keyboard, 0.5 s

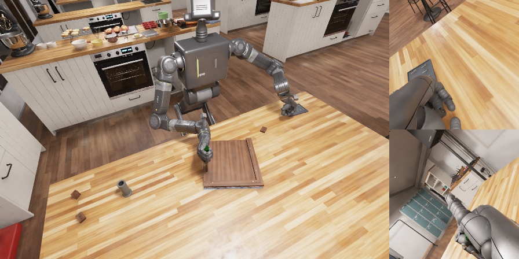R 47 646 500, 67 -3 -74, -74 -6 -67, 0, tips 66 95 80, 22 41 72, 5 39 71, -11 36 69, -28 42 74. L 522 791 908, -14 97 -19, -93 -19 -32, 3, tips 17 -34 106, 18 -60 108, 6 -44 74, -10 -40 66, -21 -39 60. Base. Camera 850, -5 69 72, 100 7 0

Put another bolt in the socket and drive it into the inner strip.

L> d85 f9 w68 i8 q15 l4 x1
